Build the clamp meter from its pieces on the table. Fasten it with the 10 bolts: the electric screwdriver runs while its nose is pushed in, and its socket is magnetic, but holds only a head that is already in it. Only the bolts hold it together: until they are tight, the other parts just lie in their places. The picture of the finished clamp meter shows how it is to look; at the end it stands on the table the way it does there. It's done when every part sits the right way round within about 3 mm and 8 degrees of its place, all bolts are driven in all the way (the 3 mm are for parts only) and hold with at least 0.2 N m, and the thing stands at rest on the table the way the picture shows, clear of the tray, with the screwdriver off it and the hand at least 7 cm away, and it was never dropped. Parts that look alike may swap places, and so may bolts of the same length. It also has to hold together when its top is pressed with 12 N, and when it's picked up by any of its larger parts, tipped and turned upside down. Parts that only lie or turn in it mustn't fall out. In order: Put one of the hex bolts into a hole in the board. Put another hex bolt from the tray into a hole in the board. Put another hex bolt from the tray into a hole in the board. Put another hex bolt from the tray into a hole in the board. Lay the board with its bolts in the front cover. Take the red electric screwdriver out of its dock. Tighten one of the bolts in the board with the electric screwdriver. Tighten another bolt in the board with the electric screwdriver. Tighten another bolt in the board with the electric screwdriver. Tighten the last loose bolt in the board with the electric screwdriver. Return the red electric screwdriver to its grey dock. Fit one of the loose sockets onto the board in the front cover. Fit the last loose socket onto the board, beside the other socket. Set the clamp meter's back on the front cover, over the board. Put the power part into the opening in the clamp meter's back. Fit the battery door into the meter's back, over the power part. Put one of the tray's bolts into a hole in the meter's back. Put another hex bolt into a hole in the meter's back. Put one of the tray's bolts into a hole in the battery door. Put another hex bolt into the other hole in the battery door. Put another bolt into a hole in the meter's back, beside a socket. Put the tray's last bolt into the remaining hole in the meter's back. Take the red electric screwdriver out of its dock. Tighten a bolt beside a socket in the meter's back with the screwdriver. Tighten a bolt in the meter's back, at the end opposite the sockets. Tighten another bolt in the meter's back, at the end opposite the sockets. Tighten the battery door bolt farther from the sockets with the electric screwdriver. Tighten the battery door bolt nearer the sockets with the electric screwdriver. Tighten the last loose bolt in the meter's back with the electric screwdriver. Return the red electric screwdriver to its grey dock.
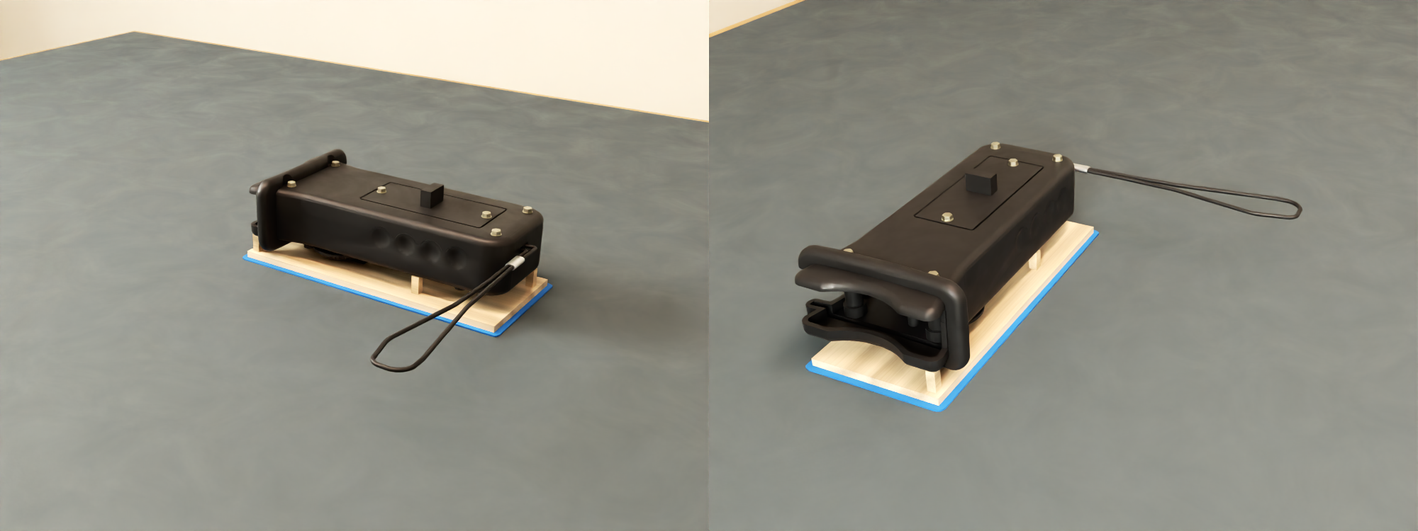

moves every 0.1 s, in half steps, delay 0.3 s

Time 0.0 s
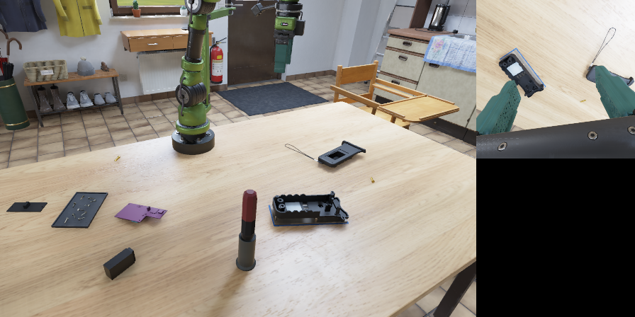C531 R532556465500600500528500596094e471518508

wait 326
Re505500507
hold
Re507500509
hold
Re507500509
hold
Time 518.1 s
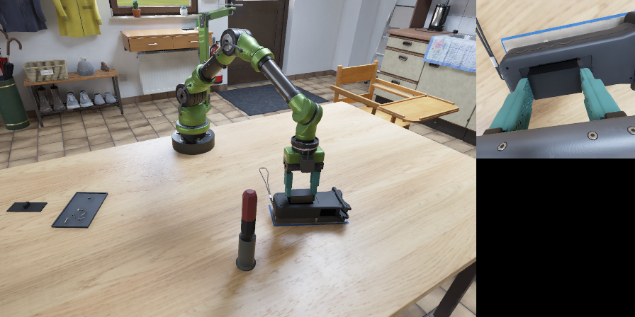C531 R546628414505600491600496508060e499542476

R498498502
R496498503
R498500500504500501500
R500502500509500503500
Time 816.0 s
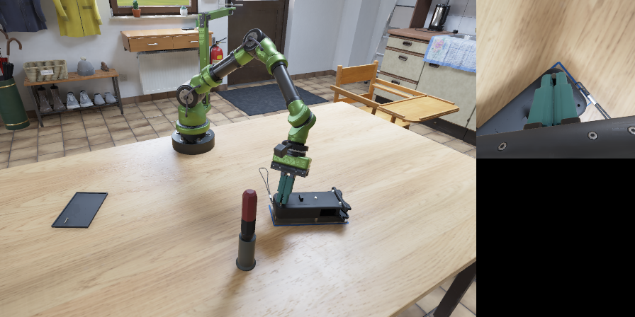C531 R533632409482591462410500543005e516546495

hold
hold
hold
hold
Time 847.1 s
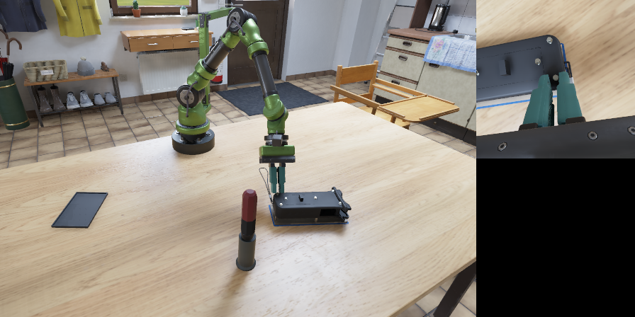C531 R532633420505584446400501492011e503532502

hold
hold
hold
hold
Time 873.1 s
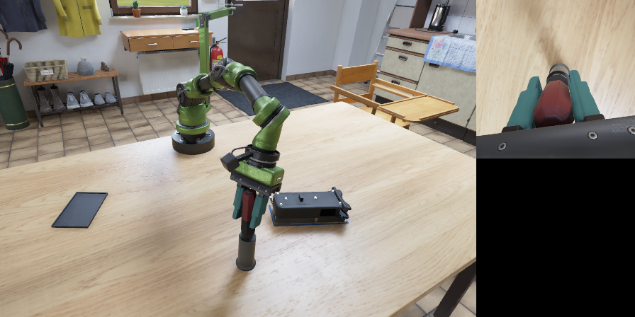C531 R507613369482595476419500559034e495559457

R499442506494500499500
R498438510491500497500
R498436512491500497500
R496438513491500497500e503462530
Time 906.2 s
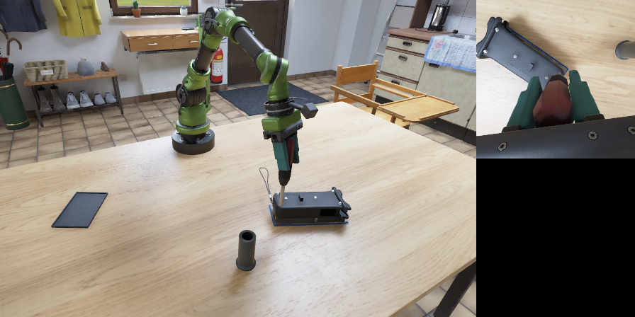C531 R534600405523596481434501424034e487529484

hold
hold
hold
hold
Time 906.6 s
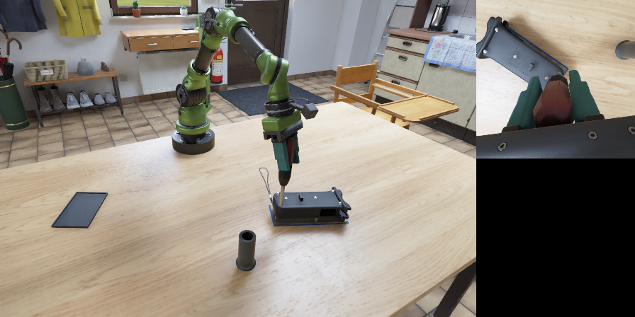C531 R534601405523596481434501424034e487530484

hold
hold
hold
hold
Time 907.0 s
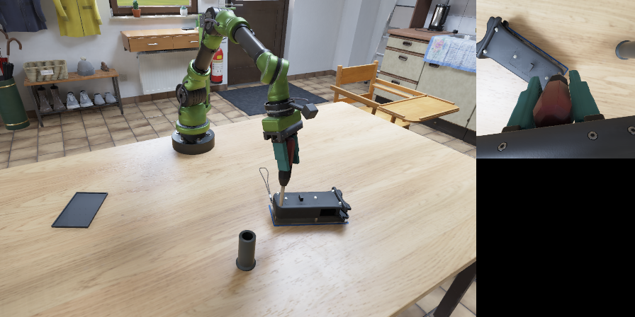C531 R534601405523596481434501424034e487530484

hold
hold
hold
hold
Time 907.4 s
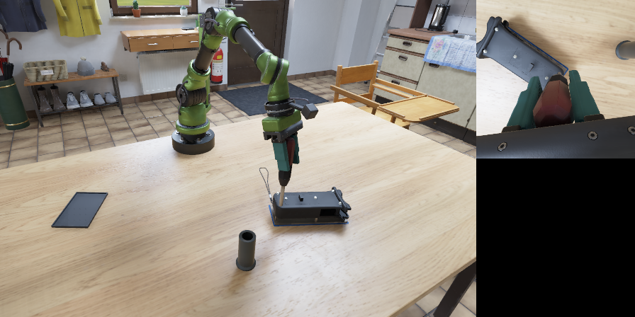C531 R534601405523596481435501424034e487530484

hold
hold
hold
hold
hold
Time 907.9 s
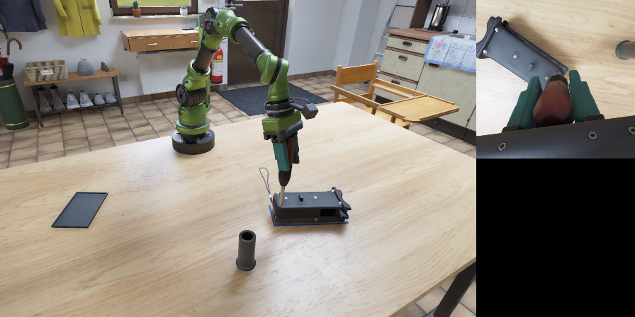C531 R534601405523596481435501424034e487530484

hold
hold
hold
hold
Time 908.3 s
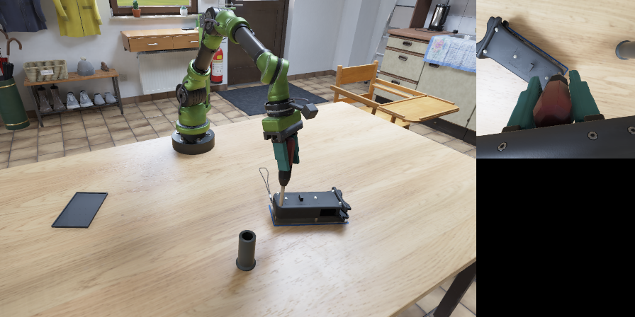C531 R534601405523596481434501424034e487530484

hold
hold
hold
hold
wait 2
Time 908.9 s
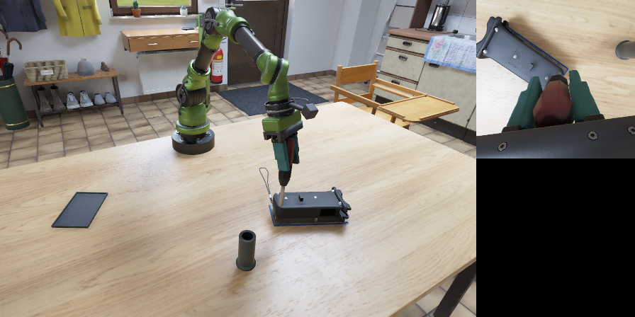C531 R534601405523596481434501424034e487530484

hold
hold
hold
hold
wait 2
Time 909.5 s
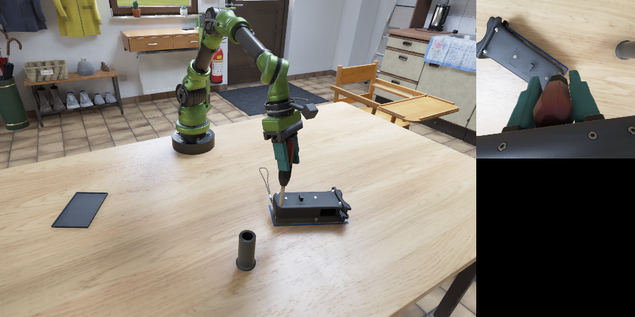C531 R534601405523596481434501424034e487530484

hold
hold
hold
hold
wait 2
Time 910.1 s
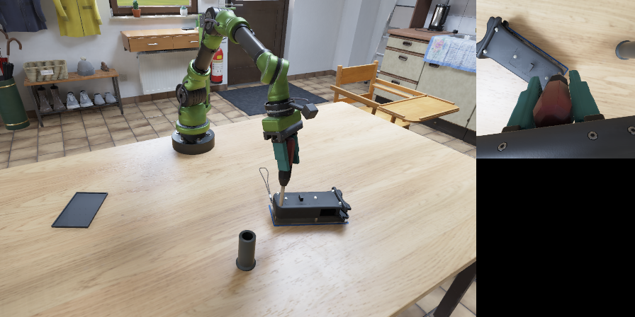C531 R534601405523596481434501424034e487530484

hold
hold
hold
hold
hold
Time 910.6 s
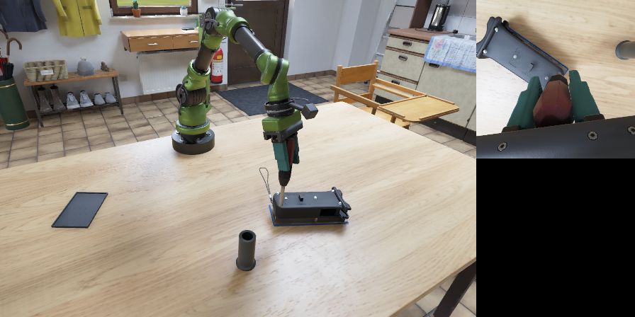C531 R534601405523596481434501424034e487530484

hold
hold
hold
hold
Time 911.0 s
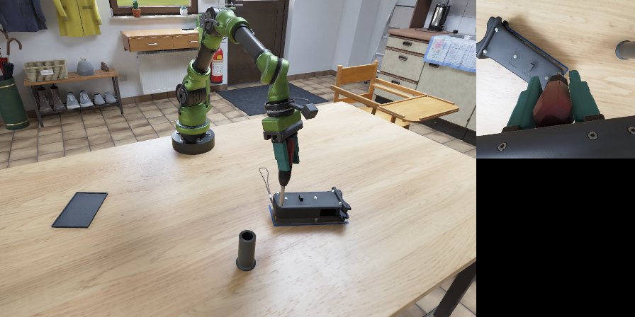C531 R534601405523596481434501424034e487530484

hold
hold
hold
hold
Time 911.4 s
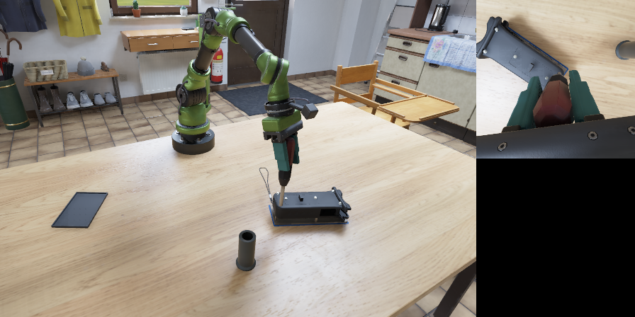C531 R534601405523596481434501424034e487530484

hold
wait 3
R498506500
R498500500
R498494500
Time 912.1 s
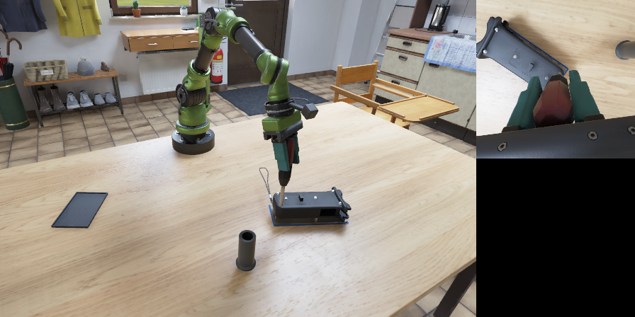C531 R534601405523596481434501424034e487530484

R498496500500494502500
R498490500500490502500
R498462500
R500440500
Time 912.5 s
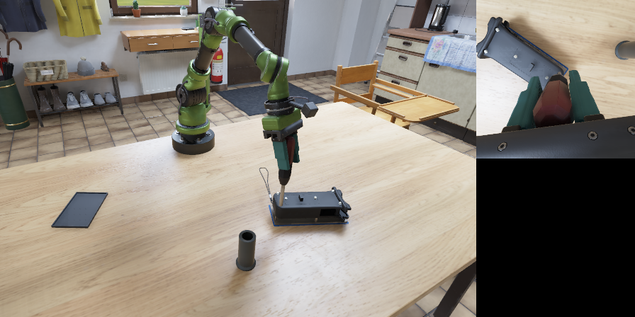C531 R534600405523596482436501423034e486529484

R516458499
R531488501
R545502505
R556504507498502498500e521514493
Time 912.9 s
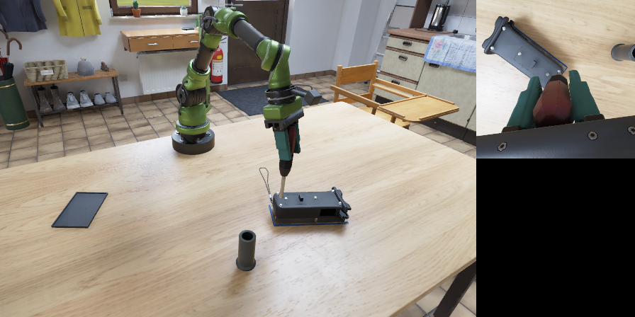C531 R534592405523596482438500422034e486529484

R568506510
R579506512500504500500
R585508513
R585506511500502498500
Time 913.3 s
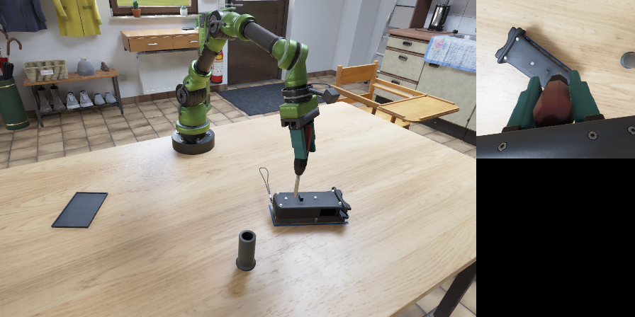C531 R545593406523596481437500422034e490532483

R574506509500502498500
R560506507500504500500
R545506505
R533502503
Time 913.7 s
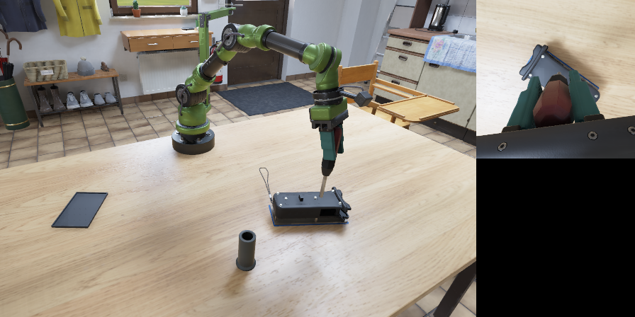C531 R563595409522596481436500424034e500539480

R516500499
hold
hold
hold
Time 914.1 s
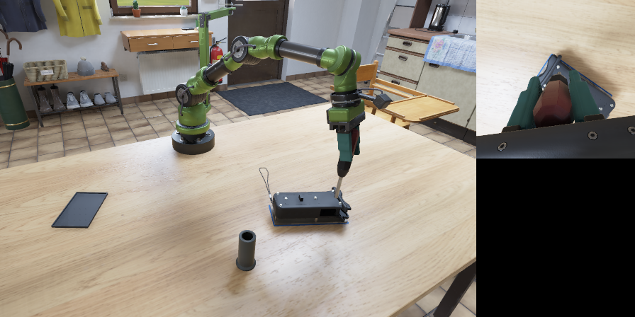C531 R573596410522596481434500424034e507547477

hold
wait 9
R507500495
R515502490
R511502490
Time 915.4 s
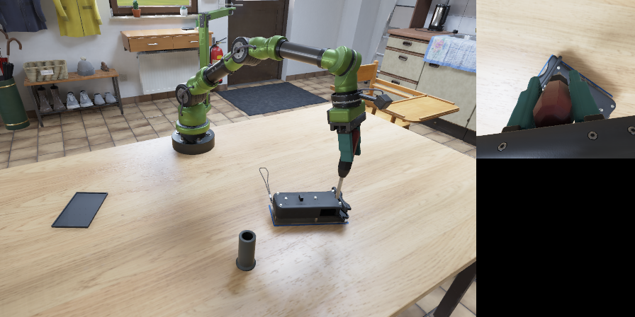C531 R573596410522596481434500425034e507548477

hold
R502500498
R502504500
hold
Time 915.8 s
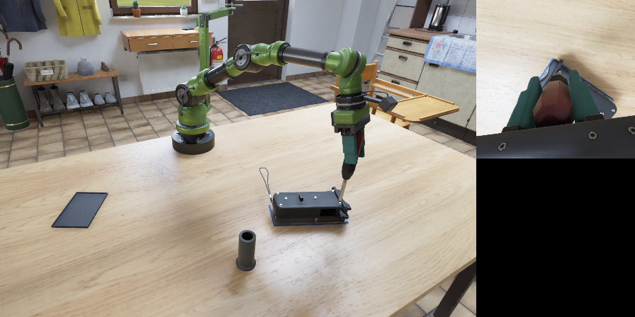C531 R575596408522596481434500425034e509552475

hold
hold
hold
hold
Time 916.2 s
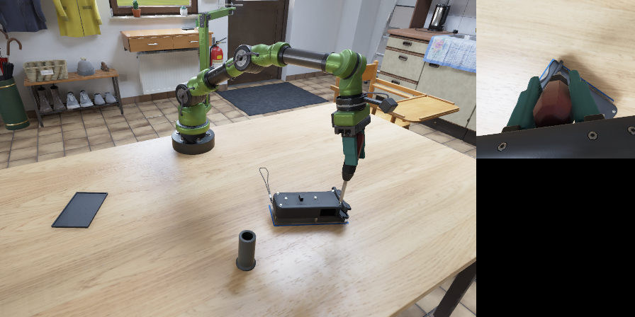C531 R575597408522596481434500425034e509553474

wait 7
R498498498
R498496498
R500496498
hold
hold
hold
hold
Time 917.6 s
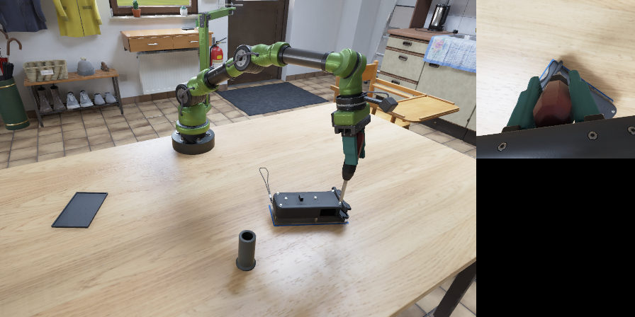C531 R575597407522596481435500424034e509553474

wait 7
R500500500
R502504500
hold
R500502502
R500502500
R500502500
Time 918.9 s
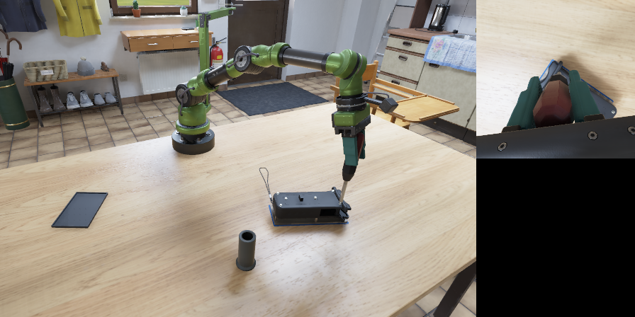C531 R575597407522596481434500425034e509553474

R500502500
R500504500
R500506500
R500508500
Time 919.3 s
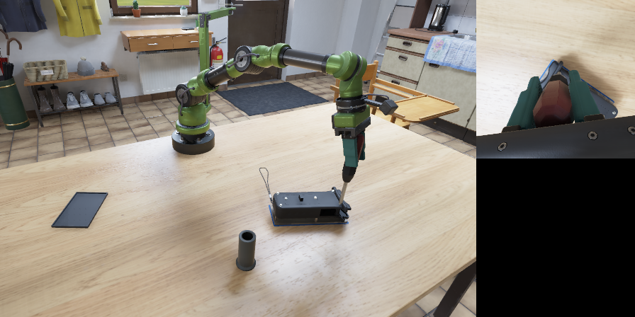C531 R575598407522596481434500424034e509553474

R500508500
R500510500
hold
R500510500
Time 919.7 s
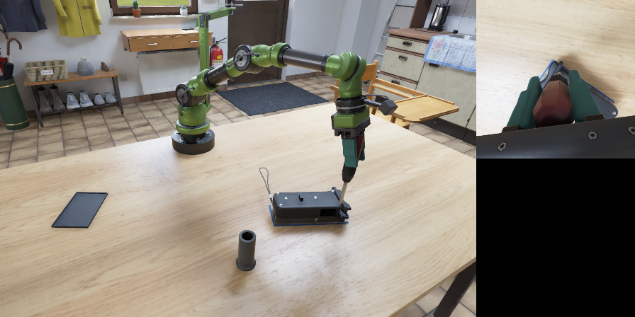C531 R575598407522596481434500424034e509553474

hold
R500508500
hold
R500508500
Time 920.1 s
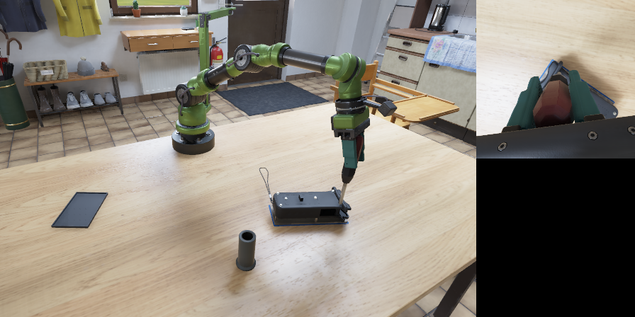C531 R575599407522596481434500424034e509553475

hold
R500510500
hold
hold
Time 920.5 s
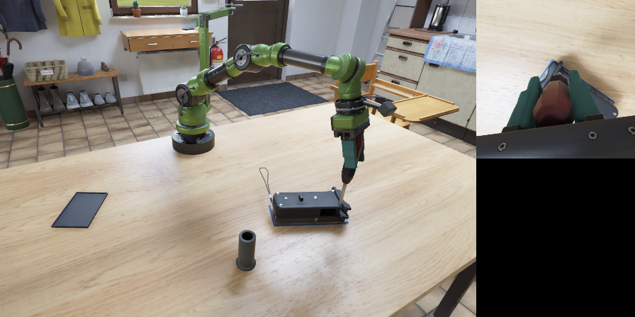C531 R575599407522596481435500424034e509552475

hold
R502510500
hold
hold
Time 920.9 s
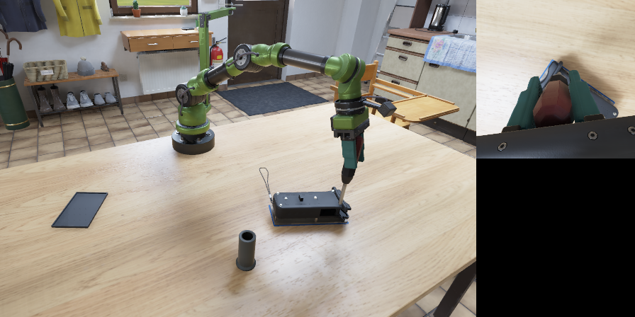C531 R575599407522596481435500424034e509552475

hold
R502510500
hold
R500510500
